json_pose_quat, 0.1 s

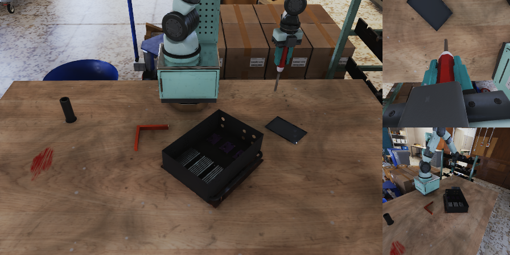R 132 356 286, 1 -1 -100, 16 -99 1, 27. Camera 1176 1 897, -74 1 -67, 1 100 0
{"arm": {"position": [0.132, 0.356, 0.286], "rotation": [0.003, 0.997, 0.082, 0.004], "gripper": 0.027}}

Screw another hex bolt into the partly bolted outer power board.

{"arm": {"position": [0.084, 0.381, 0.265], "rotation": [0.002, 0.989, 0.145, 0.000], "gripper": 0.000}}
